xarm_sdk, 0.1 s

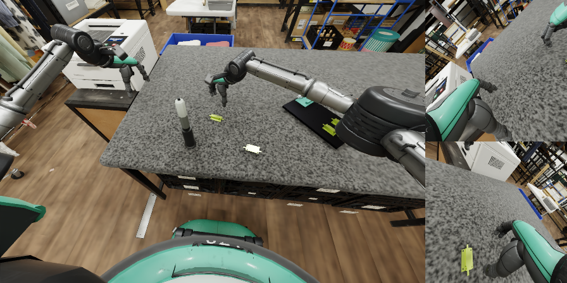R 643 42 82, 0 -2 -100, 81 59 -1, 70, tips 15 4 125, 24 89 125, 6 90 125, -10 40 65, -21 39 59. L 595 348 162, 0 0 -100, -98 18 0, 95, tips 15 9 124, 23 -101 126, 6 -103 125, -10 -40 66, -21 -39 60. Base. Camera 137 8 509, 55 7 -83, 10 -99 -1
right.set_servo_cartesian([643.3, 42.1, 82.3, -179.4, 0.7, 126.3])
right.set_gripper_position(623)
right.move_thumb(14.9, 4.0, 124.7)
right.move_index(23.5, 88.9, 125.2)
right.move_middle(6.2, 89.8, 125.3)
right.move_ring(-10.0, 40.1, 65.5)
right.move_little(-21.4, 39.3, 58.7)
left.set_servo_cartesian([594.6, 348.2, 161.6, 179.8, 0.1, -100.6])
left.set_gripper_position(843)
left.move_thumb(15.0, 8.7, 124.1)
left.move_index(23.3, -100.5, 126.0)
left.move_middle(6.2, -102.5, 125.2)
left.move_ring(-9.7, -40.2, 66.0)
left.move_little(-21.3, -39.3, 59.6)
base.move(0.0, 0.0, 0.0)

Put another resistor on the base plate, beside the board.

right.set_servo_cartesian([638.1, 42.9, 80.8, -179.9, 0.9, 117.4])
right.set_gripper_position(512)
right.move_thumb(15.0, 13.2, 124.8)
right.move_index(23.1, 83.2, 125.8)
right.move_middle(6.2, 84.2, 125.3)
right.move_ring(-10.0, 40.1, 62.9)
right.move_little(-20.4, 39.3, 56.1)
left.set_servo_cartesian([594.7, 348.1, 161.8, 179.8, 0.1, -100.6])
left.move_thumb(15.1, 8.2, 124.4)
left.move_index(23.4, -101.6, 125.9)
left.move_middle(6.2, -101.7, 126.0)
left.move_ring(-9.8, -40.3, 65.7)
left.move_little(-21.2, -39.3, 59.1)
base.move(-0.1, 0.3, 0.0)
